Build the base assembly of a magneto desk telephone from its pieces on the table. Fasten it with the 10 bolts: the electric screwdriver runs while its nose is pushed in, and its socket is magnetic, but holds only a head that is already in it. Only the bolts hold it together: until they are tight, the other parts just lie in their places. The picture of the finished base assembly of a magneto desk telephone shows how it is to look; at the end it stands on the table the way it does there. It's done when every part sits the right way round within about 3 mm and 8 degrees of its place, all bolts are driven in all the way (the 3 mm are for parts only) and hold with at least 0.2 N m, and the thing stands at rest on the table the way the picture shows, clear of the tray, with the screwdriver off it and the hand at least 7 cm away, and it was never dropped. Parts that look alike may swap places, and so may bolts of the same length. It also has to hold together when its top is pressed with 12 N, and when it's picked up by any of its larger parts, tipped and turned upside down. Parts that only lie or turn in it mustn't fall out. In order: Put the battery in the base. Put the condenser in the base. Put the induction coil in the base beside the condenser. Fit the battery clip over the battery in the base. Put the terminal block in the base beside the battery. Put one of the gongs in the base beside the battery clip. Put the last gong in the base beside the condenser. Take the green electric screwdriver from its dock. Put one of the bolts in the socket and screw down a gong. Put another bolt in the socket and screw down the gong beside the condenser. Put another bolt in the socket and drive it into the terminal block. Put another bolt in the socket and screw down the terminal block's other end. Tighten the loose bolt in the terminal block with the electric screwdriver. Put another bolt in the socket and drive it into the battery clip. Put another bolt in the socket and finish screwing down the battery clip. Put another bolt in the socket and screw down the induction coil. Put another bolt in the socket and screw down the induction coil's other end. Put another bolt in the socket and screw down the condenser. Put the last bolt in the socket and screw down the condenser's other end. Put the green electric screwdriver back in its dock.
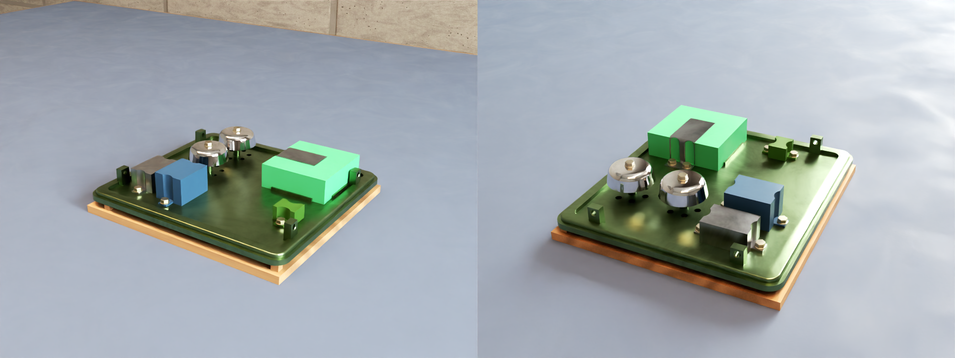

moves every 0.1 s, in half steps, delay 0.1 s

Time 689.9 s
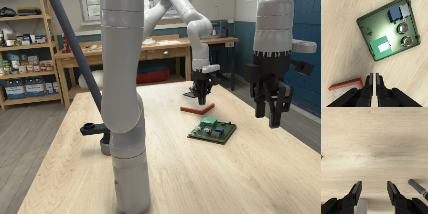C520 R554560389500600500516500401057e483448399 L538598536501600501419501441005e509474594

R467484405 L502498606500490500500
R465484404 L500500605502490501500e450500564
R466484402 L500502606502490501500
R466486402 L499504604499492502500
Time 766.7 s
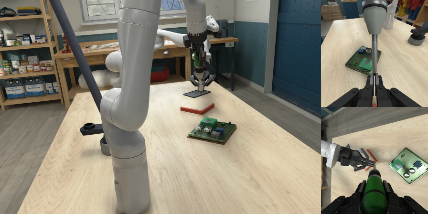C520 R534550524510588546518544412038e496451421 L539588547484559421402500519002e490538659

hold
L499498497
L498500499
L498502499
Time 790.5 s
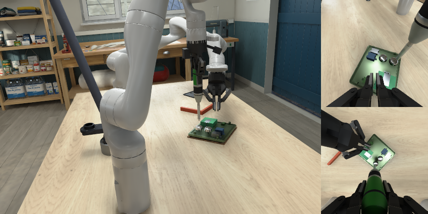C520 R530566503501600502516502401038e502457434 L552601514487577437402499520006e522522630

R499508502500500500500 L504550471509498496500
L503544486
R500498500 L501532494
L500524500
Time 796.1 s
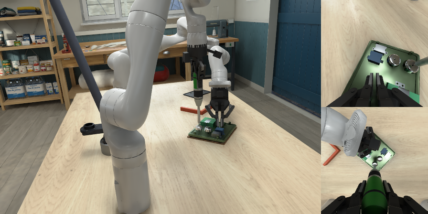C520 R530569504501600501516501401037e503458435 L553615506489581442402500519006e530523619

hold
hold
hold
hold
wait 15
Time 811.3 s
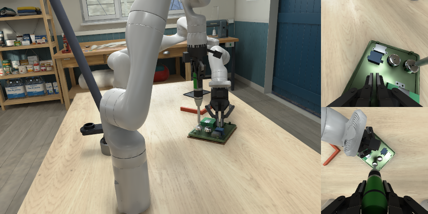C520 R530569504501600501516501401037e503458435 L553615506489581442402500519006e530523619

hold
R500498500
R500500500
R498502499
R498504499
R500504500
R500504500
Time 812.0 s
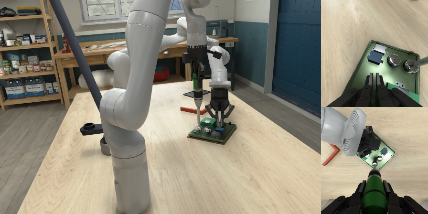C520 R530570503501600501516501401037e503458436 L553615506489581442402500519006e530523619

R500504500
R500502500
R500500500
R500500500
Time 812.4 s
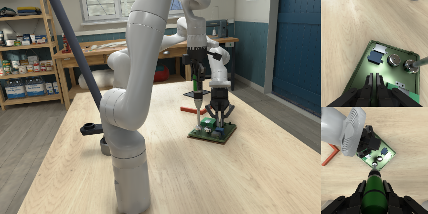C520 R530571503501600501516501401037e503458436 L553615506489581442402500519006e530523619

hold
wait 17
R502500501
R503500499
R505500498
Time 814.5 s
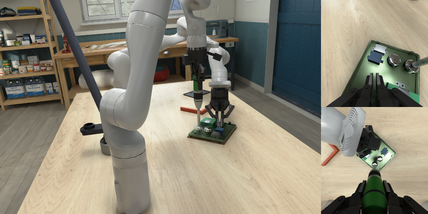C520 R530571504501600501516501401037e503458436 L553615506489581442402500519006e530523619

R502502496
R499500497
R495500497
R493502501
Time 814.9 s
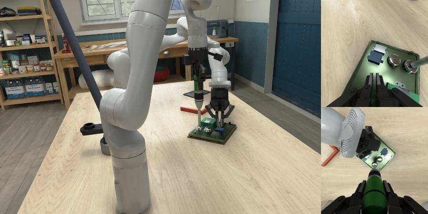C520 R531571503501600501516501401037e503458436 L553615506489581442402500519006e530523619

R495502504
R497502505
R501500503499500502500
R503500504
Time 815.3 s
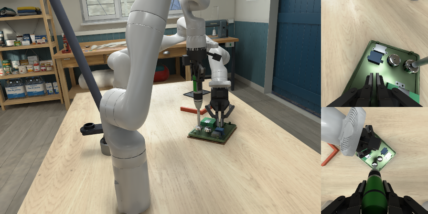C520 R530571504501600500516500401037e503458437 L553615506489581442402500519006e530523619

R504500500
hold
R504500497
R500500496
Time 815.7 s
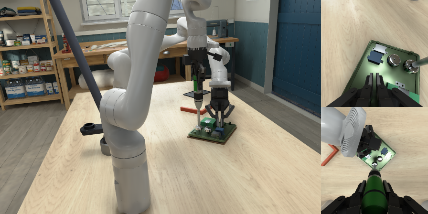C520 R530571504500600500516500401037e504459437 L553615506489581442402500519006e530523619

hold
R498500499
hold
hold
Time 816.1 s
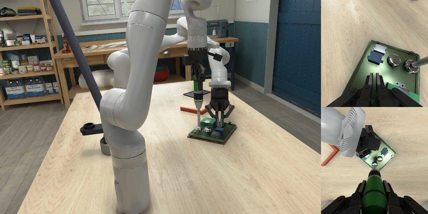C520 R530571503500600501516501401037e504458436 L553615506489581442402500519006e530523619

hold
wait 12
R500502500
R500506500
R500510500
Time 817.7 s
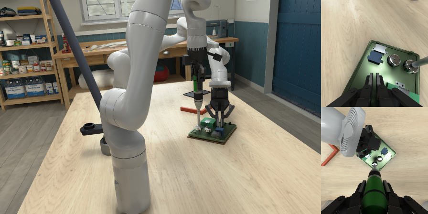C520 R530571503500600501516501401037e503458436 L553615506489581442402500519006e530523619

hold
R500508500
hold
hold
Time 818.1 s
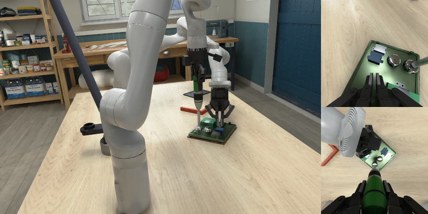C520 R530572504500600501516501401037e504458437 L553615506489581442402500519006e530523619

R498508499
hold
hold
hold
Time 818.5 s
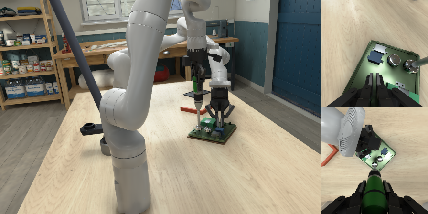C520 R530572503501600501516501401037e504458437 L553615506489581442402500519006e530523619

R500508500
hold
R500508500
hold
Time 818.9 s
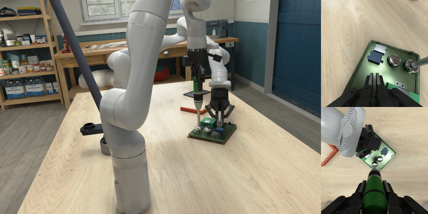C520 R530572504501600501516500401037e504458437 L553615506489581442402500519006e530523619

R500508500
hold
R500508500
R501508498
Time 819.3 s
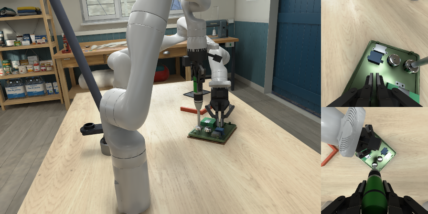C520 R530573504501600501516500401037e504458437 L553615506489581442402500519006e530523619

hold
hold
hold
hold
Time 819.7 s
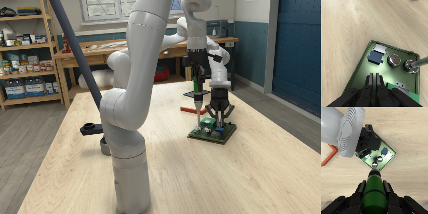C520 R530573503500600501516501401037e504458437 L553615506489581442402500519006e530523619

hold
hold
hold
hold
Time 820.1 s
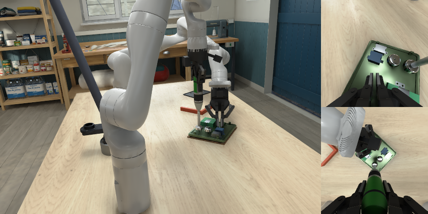C520 R530573503500600501516501401037e504458437 L553615506489581442402500519006e530523619

hold
hold
hold
hold
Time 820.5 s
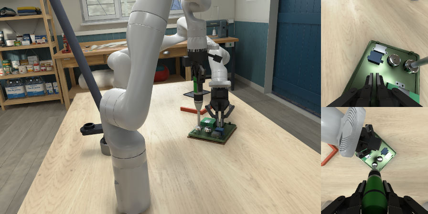C520 R530573503500600501516501401037e504458437 L553615506489581442402500519006e530523619

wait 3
R500502500
R498500499
R498498499
hold
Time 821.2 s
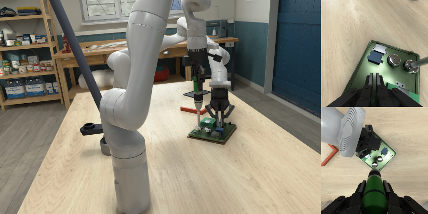C520 R530572503501600501516501401037e504458436 L553615506489581442402500519006e530523619

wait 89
R500500500
R500496500
R502490501
R502482501
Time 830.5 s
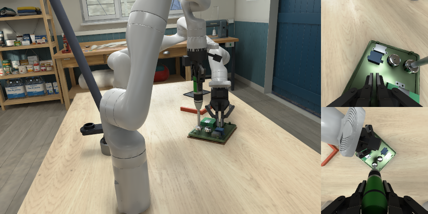C520 R530572503501600501516501401037e503458436 L553615506489581442402500519006e530523619

R502476501
R502476501 L500502500
R500484500 L499496502
L499484502
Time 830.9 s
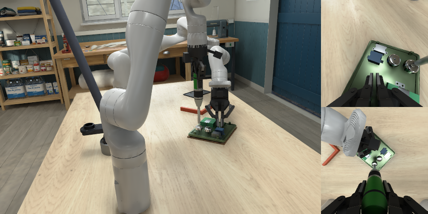C520 R530569503500600500516500401037e503458436 L553615506489581442402500519006e530523619

L501468507502498501500
L500456516505496503500
R500496500 L498452533507492504500e475458514
R500492500 L495452552510488507500
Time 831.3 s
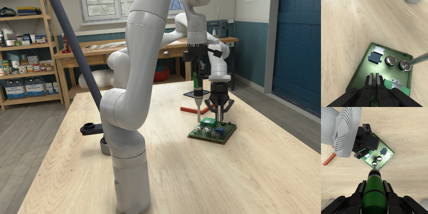C520 R530568503500600500516500401037e503458436 L552608509489582444401498517006e528518620

R501484503505500498500 L492460573513484509500
R502468508513500498500 L491470588514480512500
R503456515518500496500 L492480600514478512500
R505446528526500494500 L493484605515478510500e440462536
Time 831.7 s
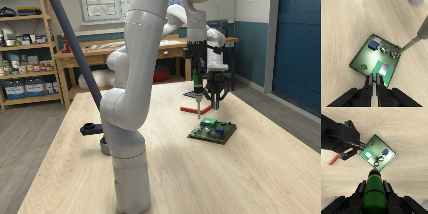C520 R531564504502600506516506401037e501456433 L551600525491586450400491503006e518507625

R509448543532500495500 L492488604515478510500
R512452559536500492500 L492492604517478511500
R513464564535500494500 L491494606518476509500
R513476561532500495500 L491496606516476509500e443468522
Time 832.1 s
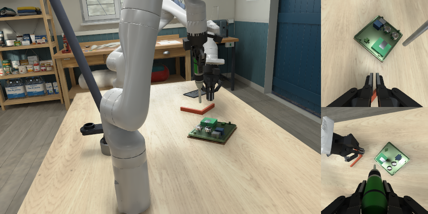C520 R532553516507594532517531406037e496452423 L549598550492591460403484482006e502496633

R514484551528500495500 L489498605514476508500
R506490535521500495500 L491502606514476508500
R503494520513500498500 L493504605515476506500
L495508606517476507500e461482509
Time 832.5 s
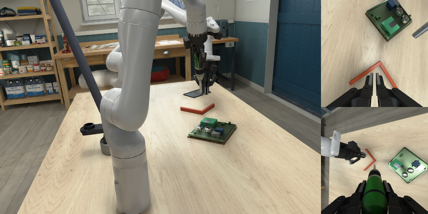C520 R535551524510589545518543412037e496452421 L547598570494594467408482466006e493492636

R499498502503500499500 L496506605516476504500
L493508605516476504500
R500496500 L491510606516476504500
L491510606514474503500e468490508
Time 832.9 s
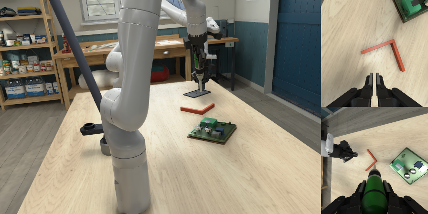C520 R534551525510588547518544412037e496452421 L546600595496598478417484446006e483487639

L489512605514474503500
L488514603515474501500
L489518601515474501500
L488522603515474501500e481502510
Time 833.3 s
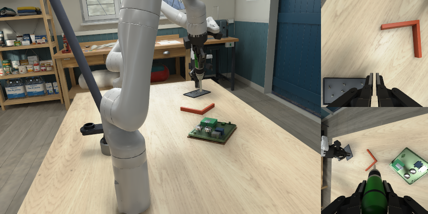C520 R534551525510588547518544412037e496452421 L544602615497599487428489431006e478486640

L490528599513476500500
R500498500 L494534592514476499500
L495538577513478498500
L498536554510484499500
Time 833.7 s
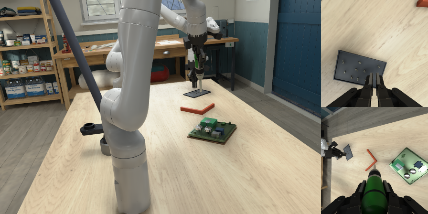C520 R535551525510588547518544412037e496452421 L542609635499600496442496419006e475488642

L497532535507488499500
L500522516
L500512504503498499500
hold
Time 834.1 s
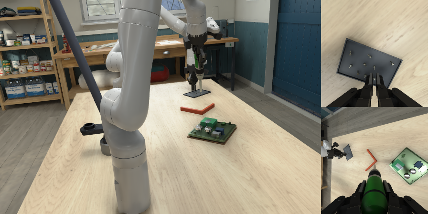C520 R534551525510588547518544412037e496452421 L541614642500600499448499415006e476490644

L501500498
hold
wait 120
L500502500
L500506500
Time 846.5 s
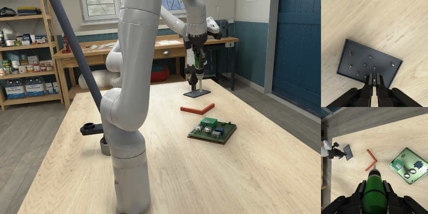C520 R535551525510588547518544412037e496452421 L541615642500600500448500415006e477490643

L500512500500502500500
L501518498500504500500
L499520497500504500500
L501516498
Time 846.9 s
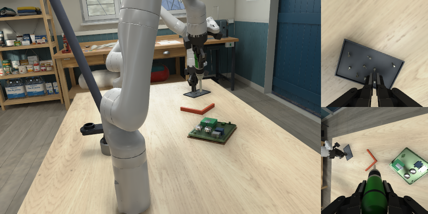C520 R535551525510588547518544412037e496452421 L542617642500600500447500415006e478491644

L502510501
L503506499
hold
L503502499500502500500
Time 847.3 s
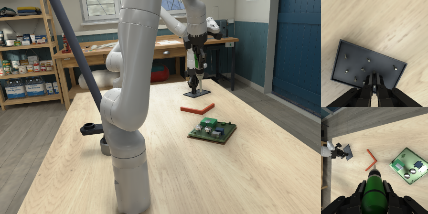C520 R534551525510588547518544412037e496452421 L542619641500600500446500416006e479492644

L503504499
hold
L503504499500500500495
hold
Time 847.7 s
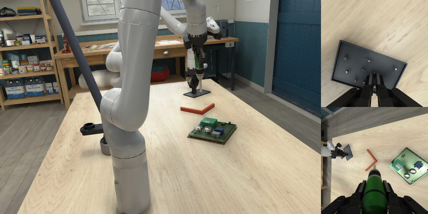C520 R535551525510588547518544412037e496452421 L542619641500600500445500416006e479492644

hold
hold
hold
hold
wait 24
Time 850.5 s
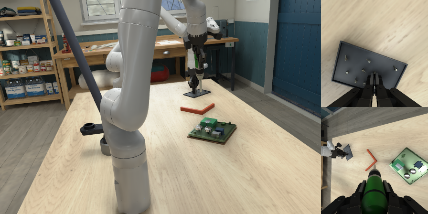C520 R535551525510588547518544412037e496452421 L542619641500600500445500416002e479492644

hold
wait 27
L498502499
L498498499e495502504
L497488496497502501500
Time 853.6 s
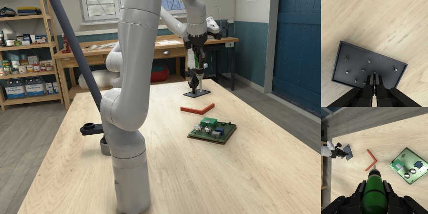C520 R535551525510588547518544412037e496452421 L542619641500600500445500416002e479493645

L499474493496506500500
L500458479493512501500
L498448461487520502500
L499448438481528501500
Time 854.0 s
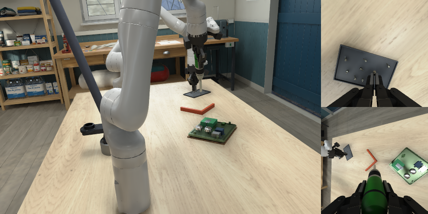C520 R535551525510588547518544412037e496452421 L542613638499600496440497420002e476491645

L499454418475534500500
L498464402472538501500e495520518
L498474394470538500500
L497482392471538498500
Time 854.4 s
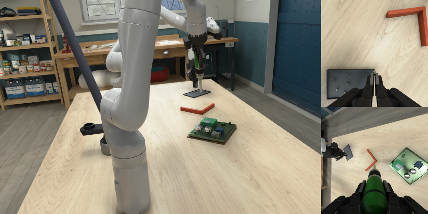C520 R535551525510588547518544412037e496452421 L542603618496597478420483442002e474493647

L500484386472536494500
L501488385470536493500e518544521
L501490392471536491500
L497490392469536490500
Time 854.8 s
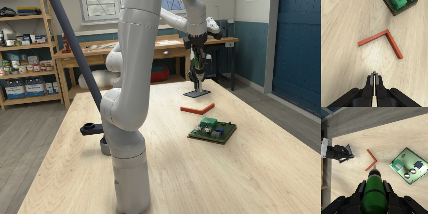C520 R535551525510588547518544412037e496452421 L542600597493592462408479466002e476498649

L497488392470534488500e523556521
L496486389469532486500
L493484390470532484500
L493482394471530482500
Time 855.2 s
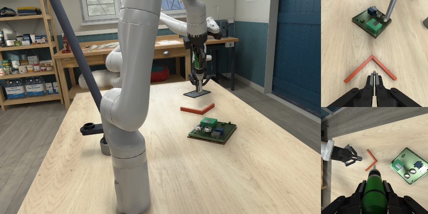C520 R534551525510588547518544412037e496452421 L541598574489583445402484494002e482509653

L495478400470528484500
L498478415475522484500e528556508
L496480432480516487500
L498484453486510492500
